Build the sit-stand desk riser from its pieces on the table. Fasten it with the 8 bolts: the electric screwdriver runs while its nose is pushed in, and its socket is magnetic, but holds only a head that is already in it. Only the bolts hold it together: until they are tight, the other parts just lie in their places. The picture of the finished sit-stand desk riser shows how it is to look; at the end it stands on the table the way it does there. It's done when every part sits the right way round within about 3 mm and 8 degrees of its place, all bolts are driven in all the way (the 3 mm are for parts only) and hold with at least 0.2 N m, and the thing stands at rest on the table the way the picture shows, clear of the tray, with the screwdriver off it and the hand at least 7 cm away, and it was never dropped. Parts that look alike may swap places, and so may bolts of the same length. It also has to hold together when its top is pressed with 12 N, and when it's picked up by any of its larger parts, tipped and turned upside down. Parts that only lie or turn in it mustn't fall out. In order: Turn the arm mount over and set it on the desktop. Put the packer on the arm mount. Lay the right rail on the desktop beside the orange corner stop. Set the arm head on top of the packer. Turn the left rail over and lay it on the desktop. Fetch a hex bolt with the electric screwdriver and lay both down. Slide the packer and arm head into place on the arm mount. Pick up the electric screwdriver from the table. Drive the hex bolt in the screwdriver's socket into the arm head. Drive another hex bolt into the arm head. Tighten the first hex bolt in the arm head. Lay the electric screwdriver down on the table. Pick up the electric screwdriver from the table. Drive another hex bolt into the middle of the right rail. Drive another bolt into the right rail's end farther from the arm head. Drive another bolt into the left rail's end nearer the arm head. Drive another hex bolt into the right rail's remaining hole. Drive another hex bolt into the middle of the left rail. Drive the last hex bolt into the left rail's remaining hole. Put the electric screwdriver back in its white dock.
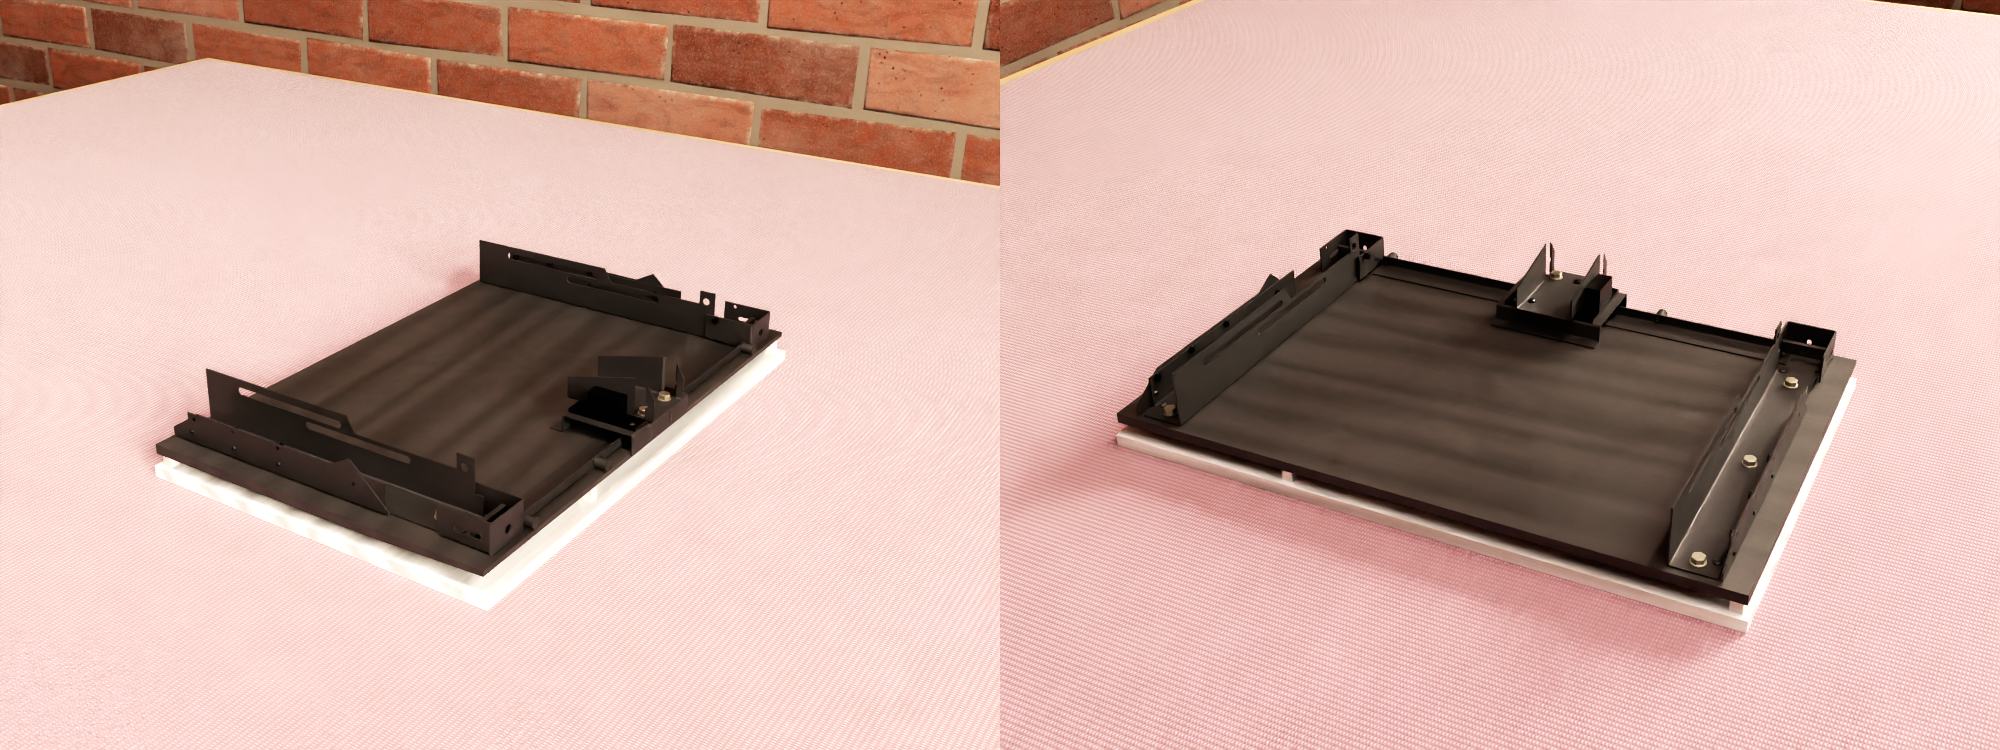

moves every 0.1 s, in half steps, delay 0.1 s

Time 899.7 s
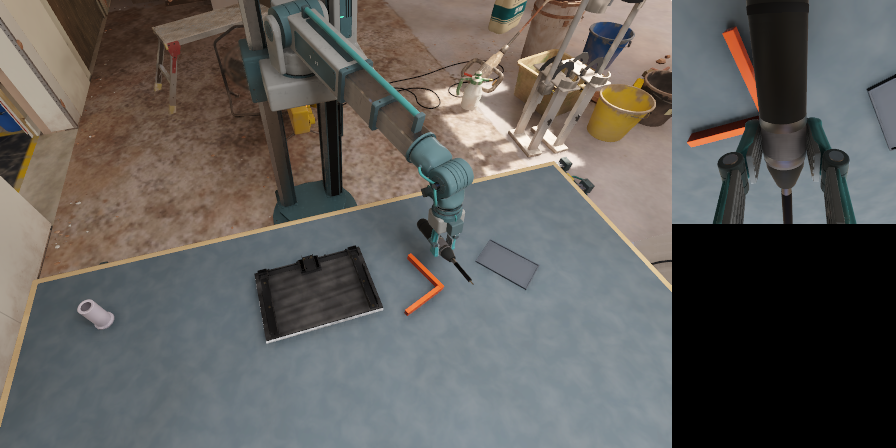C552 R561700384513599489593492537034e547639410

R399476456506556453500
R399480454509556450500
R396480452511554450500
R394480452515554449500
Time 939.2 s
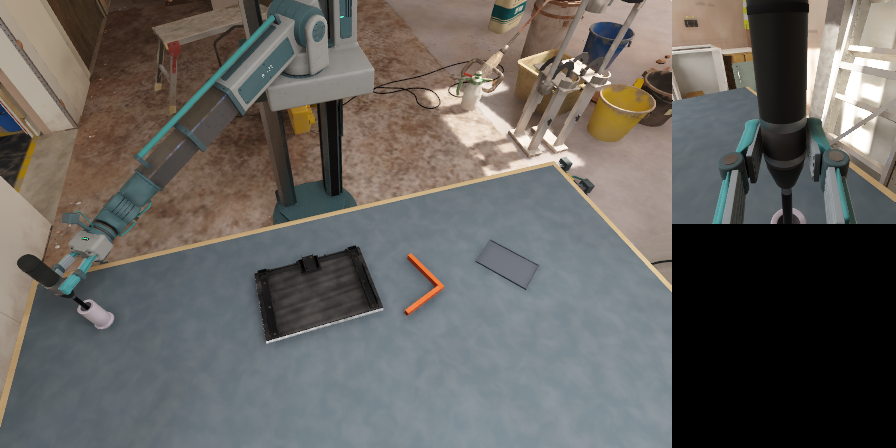C552 R344675345474497403403497526034e372671419

R500570498
R500566500
R502556500
R502540502
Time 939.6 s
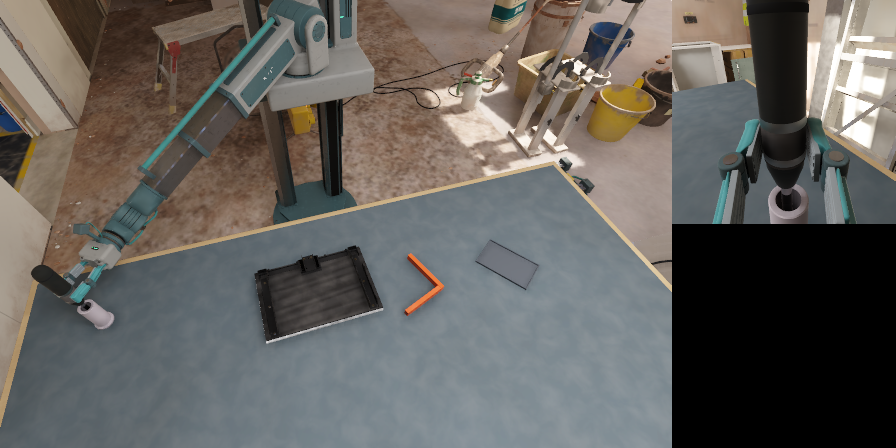C552 R344687344474497403403497526034e372683419

R502528502
R500516500
R500510502
hold
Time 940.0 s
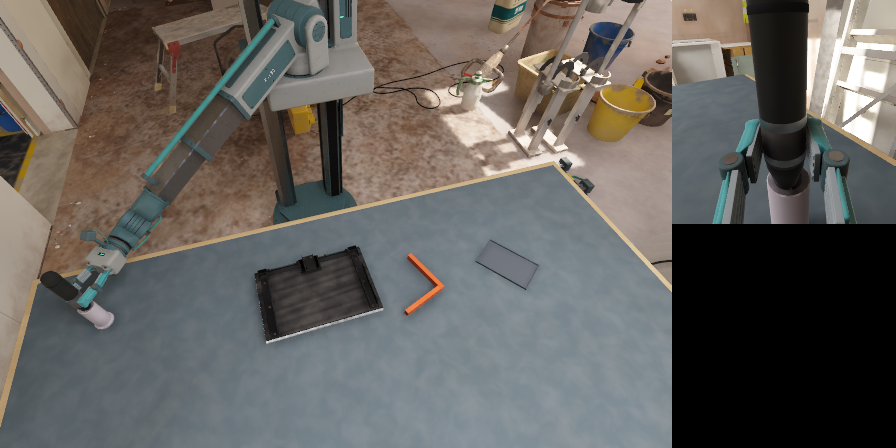C552 R344692345474497403403497526034e372686419

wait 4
R502500500
hold
R502502500500498500526
hold
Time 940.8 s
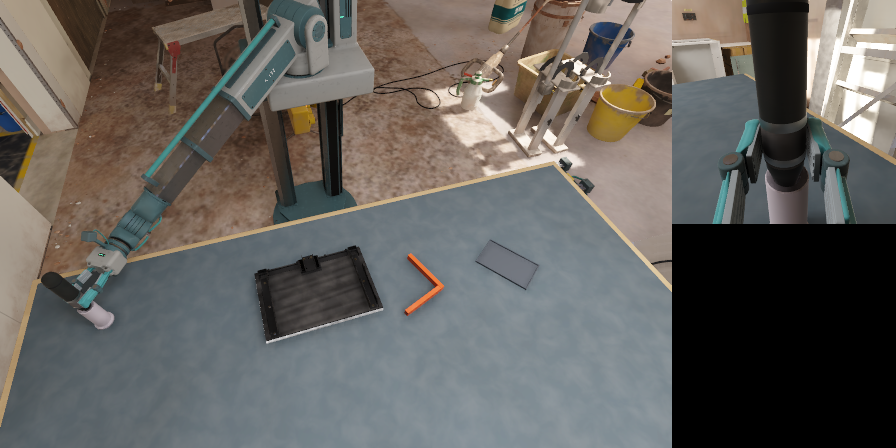C552 R344692345474497404404497526034e372686419

hold
R502500500500500500500
hold
hold
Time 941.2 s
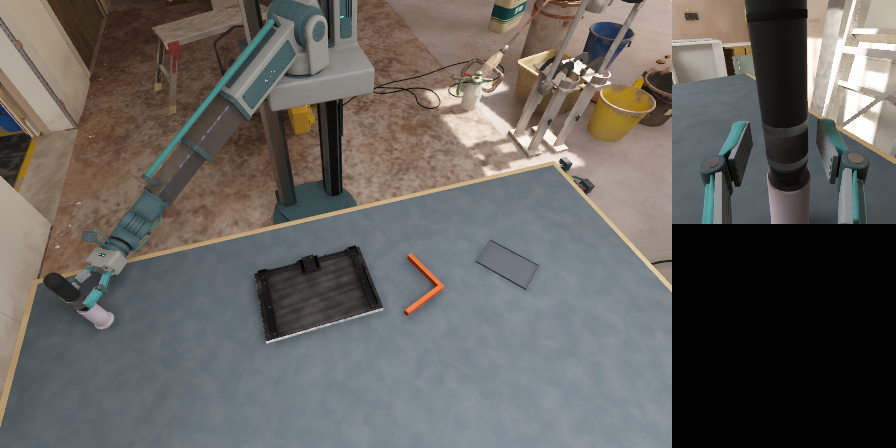C552 R345692345475497403403497525060e371687419

R500500502
R501500508
R502500518500500500505
R507500535
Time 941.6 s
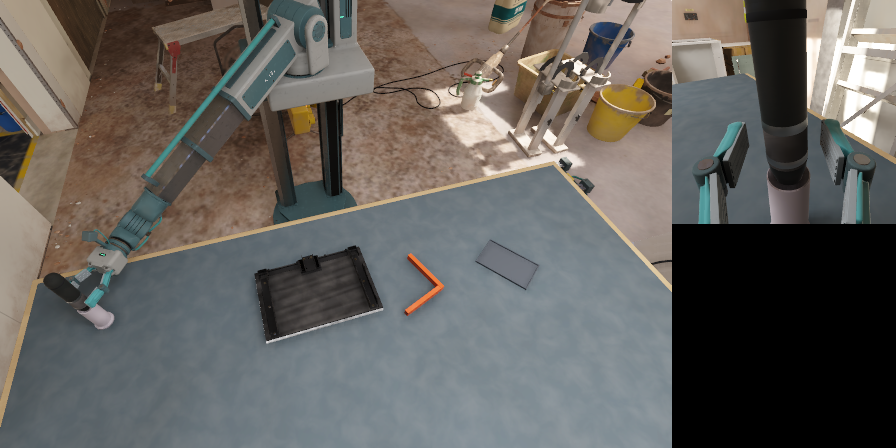C552 R345692345474497403403497526060e372687419

R511498549500500500509
R515496563
R516492569
R516482574
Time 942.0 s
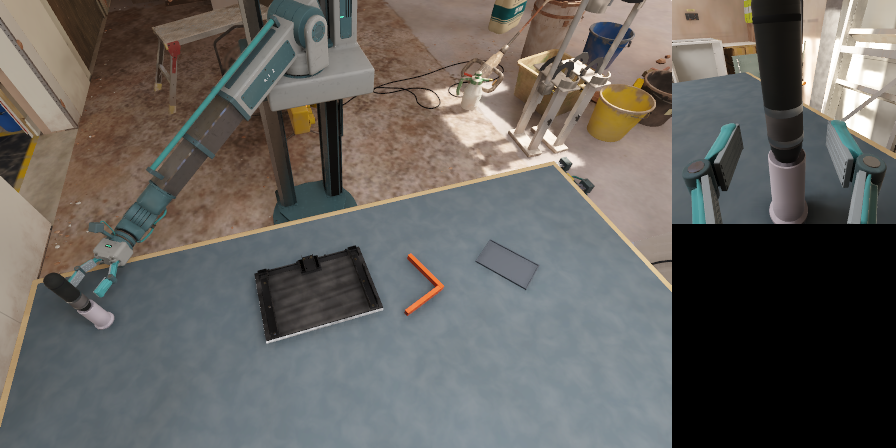C552 R346692353474497403403497526069e373686425

R517474578
R519466578
R520466572500500500504
R518472556
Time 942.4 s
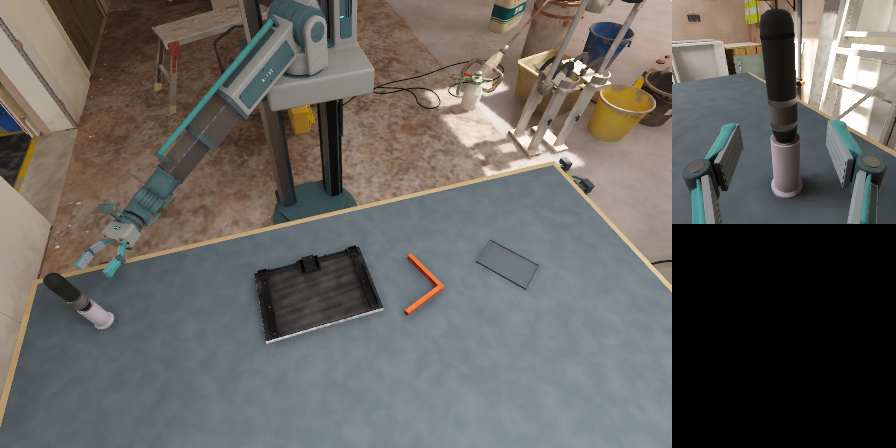C552 R349688365474497403403497526069e376683437

R513480539
R507490521
R503496510500500500497
hold
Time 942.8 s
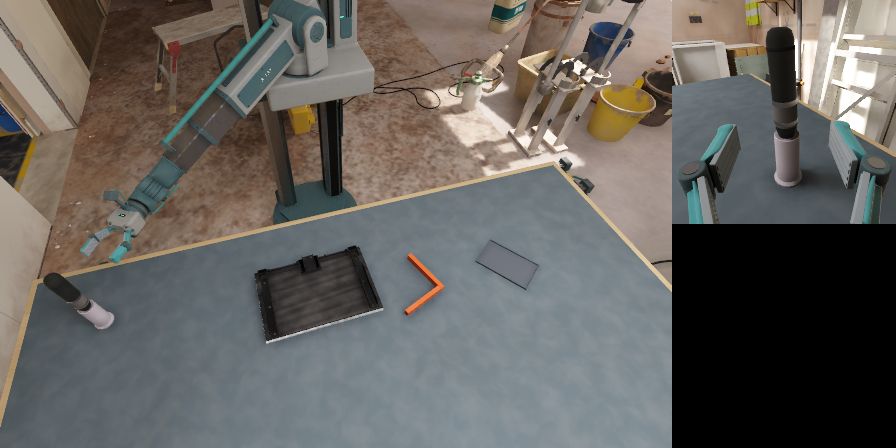C552 R351685371474497403403497526073e379679444

hold
hold
hold
hold
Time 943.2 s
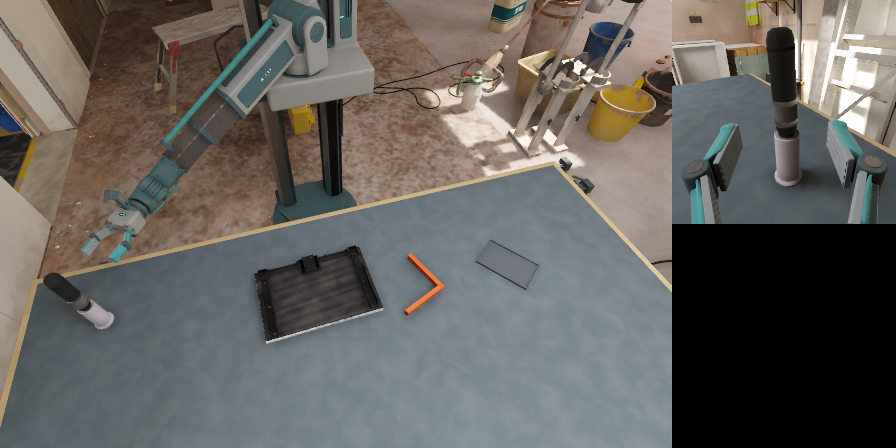C552 R351685371474497403403497526070e379679444

hold
hold
hold
hold
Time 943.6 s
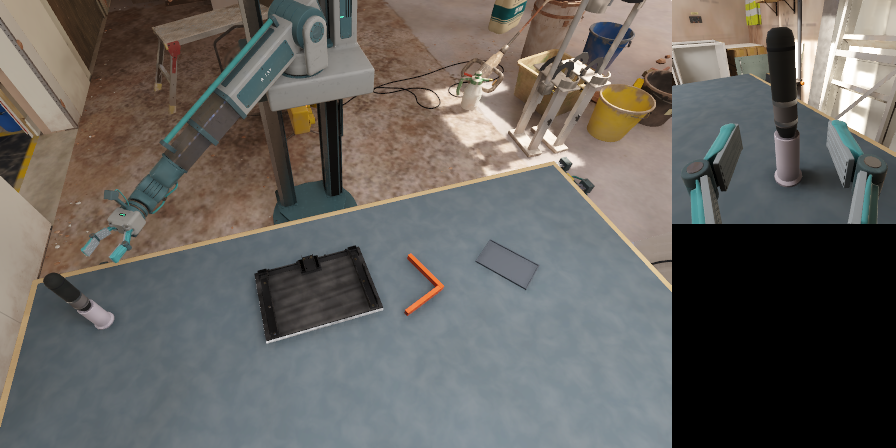C552 R351685371474497403403497526070e380679444

hold
hold
hold
hold
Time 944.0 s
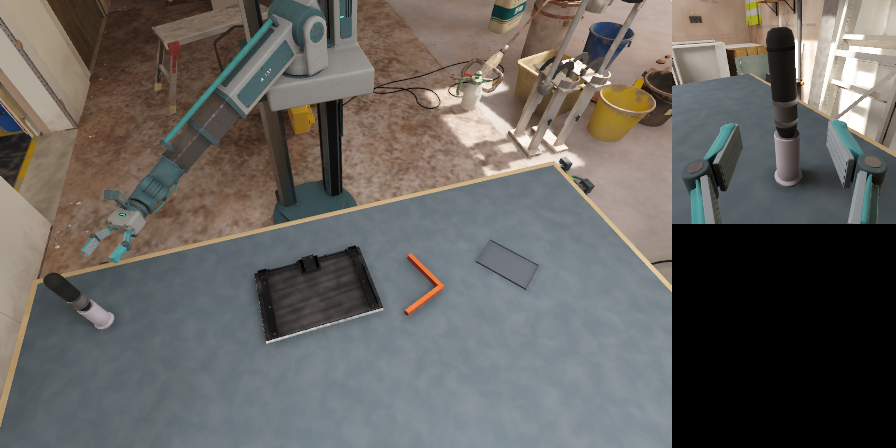C552 R351685371474497403403497526070e380679444

done
